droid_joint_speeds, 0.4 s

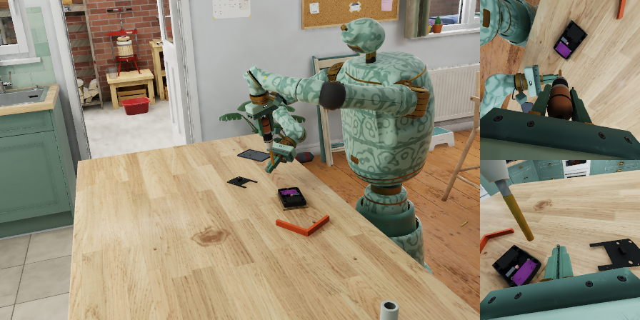R joints 74 42 -101 125 12 -67 -77, 503 -61 846, 76 43 -48, 49 -87 0, 2. L joints 113 7 -91 66 152 -117 25, 528 -5 1028, -19 -11 -98, 95 24 -21, 35. Torso joints 257. Base. Camera 1096 1550 1566, -26 -89 -37, -95 31 -6

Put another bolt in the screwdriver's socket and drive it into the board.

[0.00, 0.00, 0.00, 0.00, 0.00, 0.00, 0.00, 1.00, -0.08, -0.35, 0.01, -0.54, -0.04, -0.06, -0.16, 1.00, 0.000, 0.000, 0.000, 0.000]
